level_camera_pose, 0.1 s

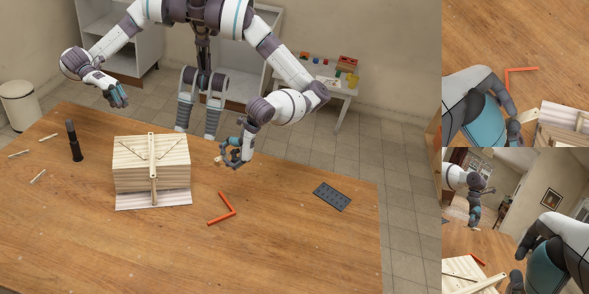R -317 794 1103, 44 87 -24, 63 -49 -61, 8, tips 24 38 133, 26 78 136, 9 54 92. L 85 924 1003, -72 65 25, -47 -72 51, 2, tips 24 -42 133, 27 -72 135, 9 -56 78. Base. Camera 1150, 6 65 75, 100 -8 0
R421698526544587476563451439008t500500500i500500500m500500500 L521731501428565525453428551002t500500500i500500500m500500500 B500500500

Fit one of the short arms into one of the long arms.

L510727506424559529460423551000t500494497i501505498
